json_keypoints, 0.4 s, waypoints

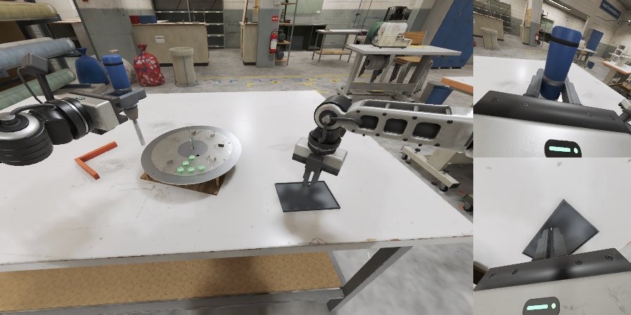R 475 -232 22, 0 0 -100, -63 -77 0, 8. L 563 197 252, 90 -44 0, -44 -90 1, 34. Base. Head -4 38. Camera 126 -6 398, 78 -6 -62, -7 -100 0
{"right": {"points": [475.8, -232.6, 142.1, 484.2, -221.6, 22.0, 466.5, -243.3, 22.1]}, "left": {"points": [455.5, 250.2, 252.5, 551.3, 173.1, 252.7, 575.0, 221.2, 252.1]}, "base": [0.0, 0.0, 0.000], "head": [-0.072, 0.665]}

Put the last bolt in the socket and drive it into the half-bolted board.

{"right": {"points": [475.2, -232.4, 134.4, 484.1, -221.1, 14.4, 465.8, -243.6, 14.4]}, "left": {"points": [455.4, 250.2, 253.2, 558.6, 188.2, 253.2, 567.4, 206.2, 253.0]}}
